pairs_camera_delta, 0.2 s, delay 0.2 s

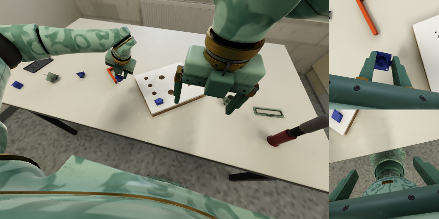R 90 -15 279, 0 53 85, 97 22 -14, 110. L -211 -168 575, -35 26 90, 91 30 27, 31. Base. Head 15 58. Camera 511, 0 -53 -85

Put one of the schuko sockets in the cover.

R: position x=+0 y=+0 z=-1 | L: position x=+97 y=-4 z=+9 rotation rx=+12.4 ry=+1.4 rz=-26.2 grip=-3 | base forward=+0 left=+0 turn_left=+0.0
